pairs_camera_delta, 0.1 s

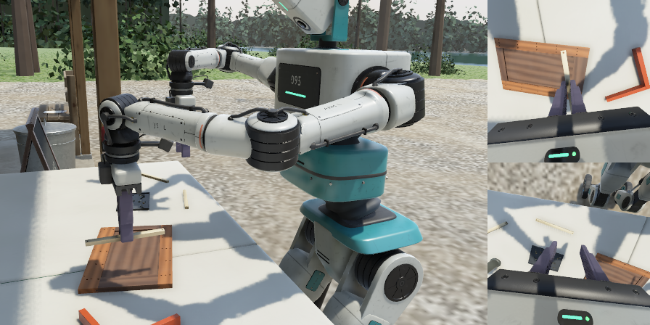R -180 -36 1340, -1 97 26, 37 24 -90, 56. L -243 146 932, -6 93 37, 39 36 -85, 10. Base. Camera 1257, 2 -97 -26

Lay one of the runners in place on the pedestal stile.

R: position x=+0 y=+0 z=+0 rotation rx=+0.1 ry=+0.1 rz=+0.0 | L: position x=-8 y=+12 z=-3 rotation rx=-5.2 ry=+9.8 rz=+1.7 grip=-10
